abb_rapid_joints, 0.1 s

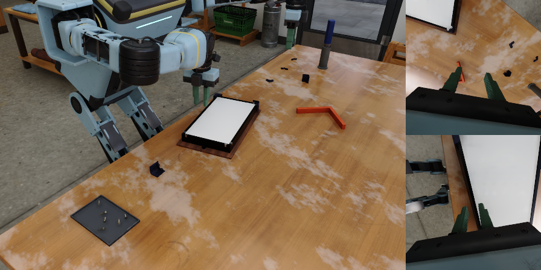R joints 120 13 -98 116 -93 83 1, 360 4 82, 0 0 -100, 98 22 0, 24. L joints 124 53 -77 96 95 -106 60, 526 316 236, 0 -1 -100, -28 96 -1, 52. Torso joints 364. Base. Camera 1005 -857 645, -50 67 -55, 80 59 0
T_ROB_R: MoveAbsJ [120.0,13.3,-98.0,116.3,-93.4,82.6,0.8], vmax, fine, tool0;
T_ROB_R: g_MoveTo 24.5;
T_ROB_L: MoveAbsJ [124.4,53.2,-77.3,96.4,94.8,-105.6,60.4], vmax, fine, tool0;
T_ROB_L: g_MoveTo 52.1;
Set_torso [364.3];
Set_base [0.0,0.0,0.0];

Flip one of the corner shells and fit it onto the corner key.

T_ROB_R: MoveAbsJ [120.6,13.3,-97.2,116.5,-92.3,83.2,0.7], vmax, fine, tool0;
T_ROB_L: MoveAbsJ [121.8,57.6,-77.4,95.9,92.6,-103.7,63.7], vmax, fine, tool0;
